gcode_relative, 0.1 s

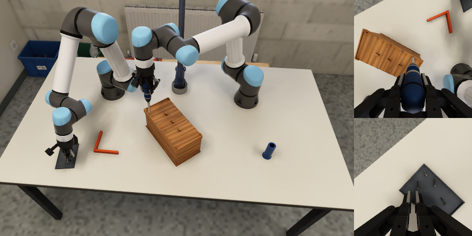R 580 -518 56, 20 -14 -97, -62 -78 -1, 7. L 356 -128 348, 2 -1 -100, -38 -92 0, 34. Camera 1195 72 1197, -62 -5 -78, -8 100 0

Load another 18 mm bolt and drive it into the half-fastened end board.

T1 G91 G1 X2.5 Y-5.0 Z-1.4 A-0.6 B-0.8 C0.0 S8.6
T2 G91 G1 X0.1 Y0.0 Z0.0 A0.0 B0.0 C0.0 S24.0
